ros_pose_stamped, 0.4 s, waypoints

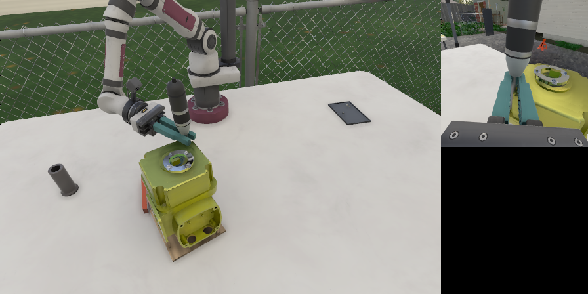R 412 -112 207, 68 72 -14, 72 -69 -7, 10. Camera 866 -125 561, -74 15 -65, 22 97 -4
pose: {position: {x: 0.4116, y: -0.1116, z: 0.2068}, orientation: {x: -0.704, y: -0.276, z: -0.592, w: 0.279}}
gripper: {position: 0.0096}

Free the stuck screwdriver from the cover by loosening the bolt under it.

pose: {position: {x: 0.4131, y: -0.1154, z: 0.2057}, orientation: {x: -0.737, y: -0.174, z: -0.625, w: 0.190}}
gripper: {position: 0.0049}
